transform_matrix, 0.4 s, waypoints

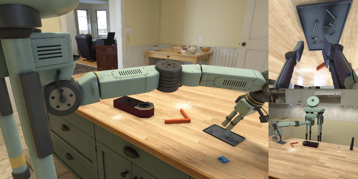R 812 -338 817, 15 44 -89, -95 32 0, 40. Base. Camera -4 -515 1222, 69 65 -32, 68 -73 -1
matrix: -0.285 -0.946 0.153 0.812 -0.838 0.324 0.439 -0.338 -0.465 -0.003 -0.886 0.817; gripper: 0.040
base: 0.000 0.000 0.000

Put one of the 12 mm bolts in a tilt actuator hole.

matrix: -0.049 -0.999 0.014 0.813 -0.993 0.051 0.108 -0.328 -0.109 -0.009 -0.994 0.821
